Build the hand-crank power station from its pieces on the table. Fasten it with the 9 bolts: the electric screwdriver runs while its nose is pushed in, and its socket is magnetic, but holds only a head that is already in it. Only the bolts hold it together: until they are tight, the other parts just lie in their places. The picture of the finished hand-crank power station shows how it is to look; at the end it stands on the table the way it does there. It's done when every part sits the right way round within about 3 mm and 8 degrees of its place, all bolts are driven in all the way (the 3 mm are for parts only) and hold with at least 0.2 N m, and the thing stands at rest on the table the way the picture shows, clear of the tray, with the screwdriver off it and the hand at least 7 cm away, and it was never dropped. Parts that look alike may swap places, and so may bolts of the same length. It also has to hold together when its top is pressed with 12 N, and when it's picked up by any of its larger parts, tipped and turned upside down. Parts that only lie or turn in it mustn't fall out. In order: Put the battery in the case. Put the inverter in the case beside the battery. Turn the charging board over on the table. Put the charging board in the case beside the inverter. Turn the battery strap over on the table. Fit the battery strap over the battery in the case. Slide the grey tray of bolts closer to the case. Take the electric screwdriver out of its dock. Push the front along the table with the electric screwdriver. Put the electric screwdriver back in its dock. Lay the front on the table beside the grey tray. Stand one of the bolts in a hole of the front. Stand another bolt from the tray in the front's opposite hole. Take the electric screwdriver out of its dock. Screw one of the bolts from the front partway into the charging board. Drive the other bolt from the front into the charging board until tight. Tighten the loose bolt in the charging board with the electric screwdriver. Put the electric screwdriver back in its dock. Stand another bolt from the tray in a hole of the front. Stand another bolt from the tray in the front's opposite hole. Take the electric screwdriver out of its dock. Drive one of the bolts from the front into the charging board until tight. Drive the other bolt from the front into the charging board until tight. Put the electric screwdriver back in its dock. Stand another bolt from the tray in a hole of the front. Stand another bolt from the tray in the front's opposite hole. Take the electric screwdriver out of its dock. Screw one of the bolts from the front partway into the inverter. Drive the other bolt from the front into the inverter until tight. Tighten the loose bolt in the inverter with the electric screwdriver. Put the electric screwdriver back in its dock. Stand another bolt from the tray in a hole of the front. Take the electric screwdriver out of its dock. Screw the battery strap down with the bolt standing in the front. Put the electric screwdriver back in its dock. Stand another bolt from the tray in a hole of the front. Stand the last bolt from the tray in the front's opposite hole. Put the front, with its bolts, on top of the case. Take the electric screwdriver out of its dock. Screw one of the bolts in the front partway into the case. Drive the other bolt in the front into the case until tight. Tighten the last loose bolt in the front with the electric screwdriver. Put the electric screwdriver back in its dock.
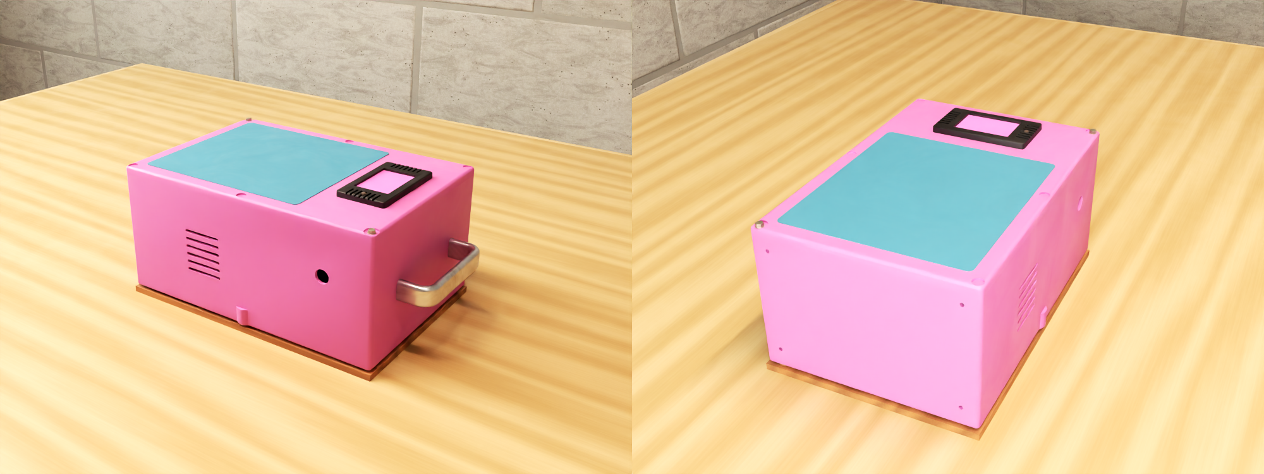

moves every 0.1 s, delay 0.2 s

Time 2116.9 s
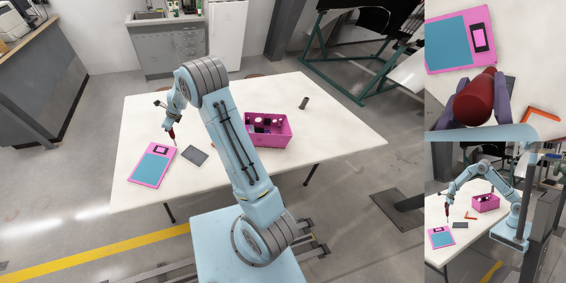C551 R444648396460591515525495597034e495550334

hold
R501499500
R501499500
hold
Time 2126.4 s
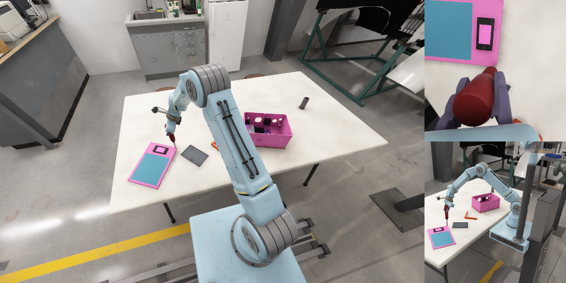C551 R440657396459591501491494599034e498559343

R497500499499482499500
R496499498500481498500
R496500497500481499500
R497500496500482500500
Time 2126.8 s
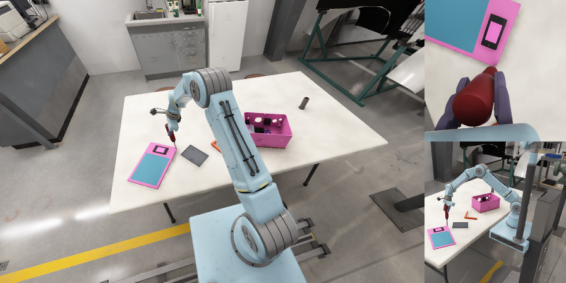C551 R439657395461592489464496593034e498564347

R499500496500482500500
R500500497499483500500
R500500499499489500500
R499500500
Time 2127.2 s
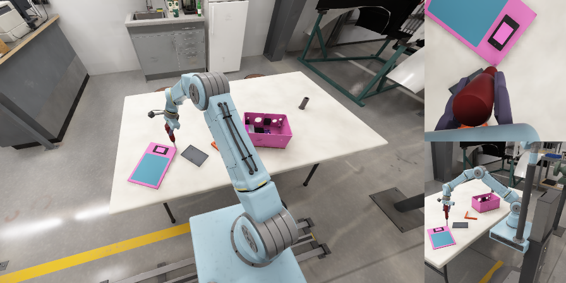C551 R439657394467592479439496579034e497568349

R499499501500506500500
R500499503500515500500
R501499503500518501500
R501499501501519501500
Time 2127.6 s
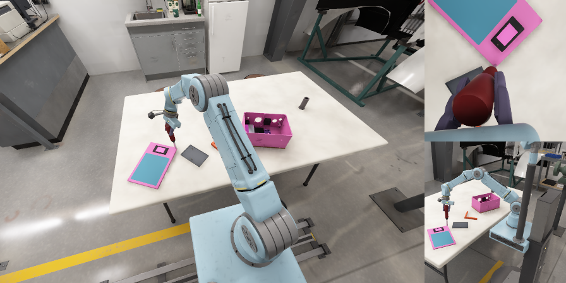C551 R439657394467592480442497582034e497567349

R502499500501519501500
R504499500500518501500
R505499503499519501500
R504499504499519501500
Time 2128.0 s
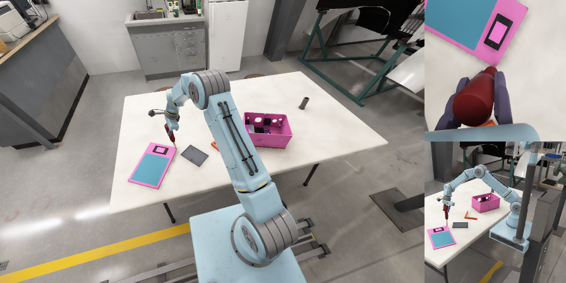C551 R439657395461592491467495594034e498562346

R502499503500518501500
R501499502500518500500
R502499500500518500500
R503499499501519501500
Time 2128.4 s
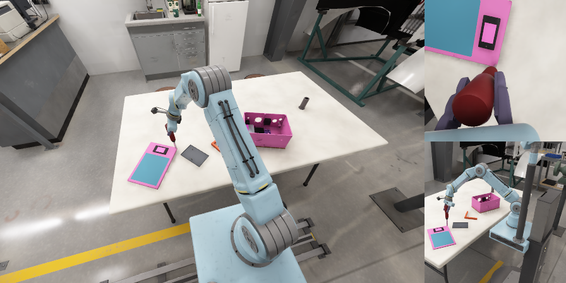C551 R440657396458591501491495599034e497559343

R505499500500519501500
R506499501500518501500
R503499501500511500500
hold
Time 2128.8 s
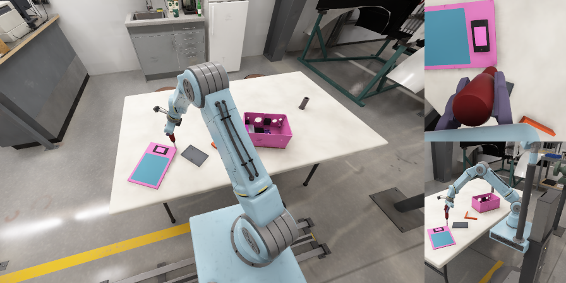C551 R442657397459590513519494598034e495555339

hold
R500499500
hold
hold
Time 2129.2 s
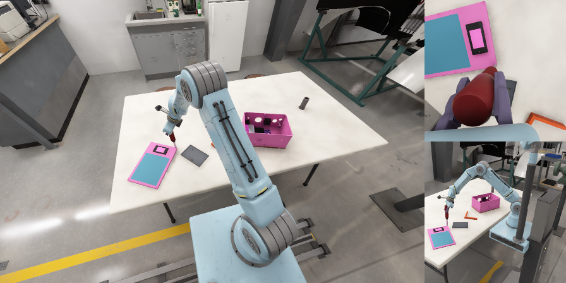C551 R442657397460590516526494597034e494555338

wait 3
R500498500
R500497500
R500496500
R500495500
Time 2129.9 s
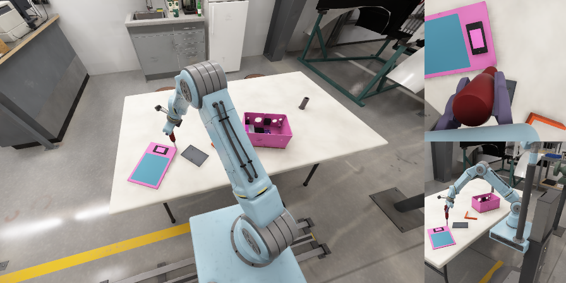C551 R442656397460590516525494597034e494555338

R500494500
R500493500
R500491500
R500489499
